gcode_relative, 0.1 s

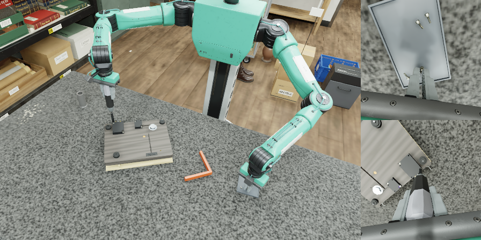R 638 -358 1009, 0 0 -100, 9 -100 0, 32. L 671 356 775, 2 -1 -100, 31 95 0, 6. Base. Camera 1359 272 1751, -67 -25 -69, -40 91 6

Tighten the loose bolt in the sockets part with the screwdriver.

T1 G91 G1 X-0.2 Y0.3 Z-0.5 A0.0 B0.0 C0.0 S22.1
T2 G91 G1 X0.0 Y0.0 Z0.0 A0.0 B0.0 C0.0 S8.0
